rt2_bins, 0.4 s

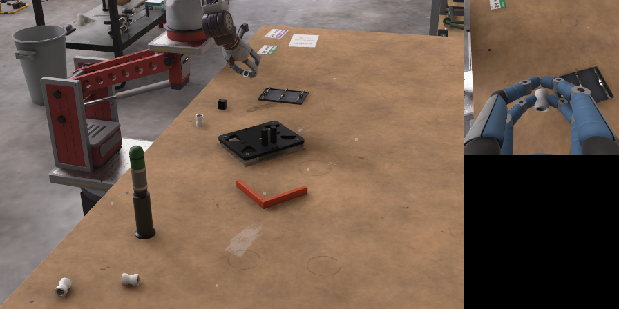R 616 -244 86, 20 60 -78, 97 -25 5, 0, tips 18 -9 143, 18 6 142, -18 15 145, -18 -15 145. Base. Camera 1334 -2338 928, -31 83 -46, 94 34 -4

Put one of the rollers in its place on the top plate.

0 156 82 127 72 140 137 255 128 128 128 128 128 128 128 128 128 128 128 128 128 128 128
